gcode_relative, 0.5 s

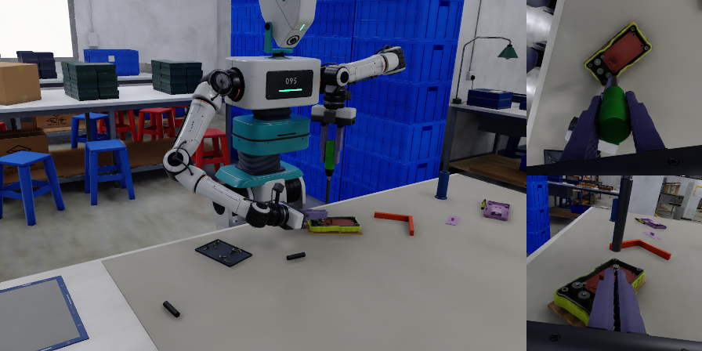R 395 -38 831, 0 98 -20, 100 0 0, 3. L 392 -18 1015, 0 0 -100, 88 47 0, 32. Base. Camera 1413 -984 1401, -78 54 -31, 56 83 3

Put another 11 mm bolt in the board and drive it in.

T1 G91 G1 X-2.2 Y8.1 Z15.4 A-9.6 B-0.1 C0.0 S2.9
T2 G91 G1 X0.0 Y0.0 Z0.0 A0.0 B0.0 C0.0 S0.1
